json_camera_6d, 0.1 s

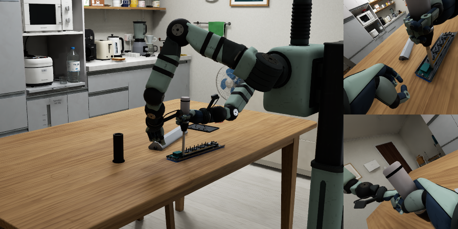R 34 13 1666, -37 22 -90, -93 -13 35, 0, tips 13 40 100, 18 43 103, 4 30 98, -10 38 99. L -39 114 1658, 28 90 34, 42 21 -88, 2, tips 14 -28 91, 15 -50 92, 6 -37 62, -9 -34 55. Base. Camera 1326, 1 -97 -23
{"right": {"position": [0.034, 0.013, 1.666], "rotation": [0.038, -0.967, -0.251, -0.927, -0.127, 0.352], "gripper": 0.000, "thumb": [0.013, 0.040, 0.100], "index": [0.018, 0.043, 0.103], "middle": [0.004, 0.030, 0.098], "ring": [-0.010, 0.038, 0.099]}, "left": {"position": [-0.039, 0.114, 1.658], "rotation": [0.866, -0.386, 0.319, 0.418, 0.207, -0.885], "gripper": 0.002, "thumb": [0.014, -0.028, 0.091], "index": [0.015, -0.050, 0.092], "middle": [0.006, -0.037, 0.062], "ring": [-0.009, -0.034, 0.055]}, "base": [0.000, 0.000, 0.000]}

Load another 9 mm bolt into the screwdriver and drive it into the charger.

{"right": {"position": [0.034, 0.013, 1.666], "rotation": [0.036, -0.966, -0.255, -0.927, -0.127, 0.352], "gripper": 0.000, "thumb": [0.022, 0.064, 0.086], "index": [0.016, 0.020, 0.088], "middle": [0.004, 0.028, 0.096], "ring": [-0.009, 0.035, 0.098]}, "left": {"position": [-0.039, 0.114, 1.658], "rotation": [0.866, -0.386, 0.319, 0.418, 0.207, -0.885], "gripper": 0.003, "thumb": [0.015, -0.028, 0.091], "index": [0.015, -0.050, 0.092], "middle": [0.006, -0.037, 0.062], "ring": [-0.009, -0.034, 0.055]}, "base": [0.000, 0.000, 0.000]}
